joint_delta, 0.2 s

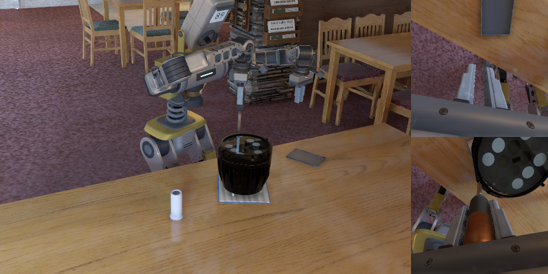R joints 120 27 -88 107 120 -96 49, 344 -60 333, 0 1 -100, 55 -83 -1, 31. L joints 81 68 -62 114 95 -110 41, 379 311 242, 0 0 -100, -8 -100 0, 14. Torso joints 369. Base. Camera 1382 -1405 991, -60 67 -44, 74 68 2

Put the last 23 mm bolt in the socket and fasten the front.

R482501513505487494508469 L501500500500500499500500 B500500500
